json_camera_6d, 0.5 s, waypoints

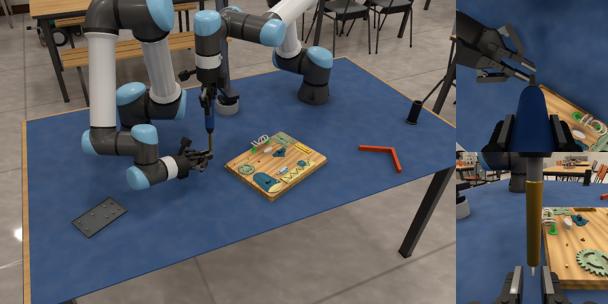R -80 12 1331, 71 -24 66, 69 46 -56, 16. L -59 -148 1219, -1 77 63, 25 -61 75, 32. Camera 925, 1 -78 -63
{"right": {"position": [-0.080, 0.012, 1.331], "rotation": [0.167, -0.855, -0.491, 0.687, 0.458, -0.564], "gripper": 0.016}, "left": {"position": [-0.059, -0.148, 1.219], "rotation": [-0.967, -0.165, 0.194, 0.254, -0.611, 0.750], "gripper": 0.032}}

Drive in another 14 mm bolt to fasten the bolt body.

{"right": {"position": [-0.101, 0.019, 1.313], "rotation": [0.171, -0.855, -0.489, 0.684, 0.460, -0.566], "gripper": 0.016}, "left": {"position": [-0.060, -0.156, 1.213], "rotation": [-0.970, -0.160, 0.185, 0.245, -0.614, 0.750], "gripper": 0.000}}
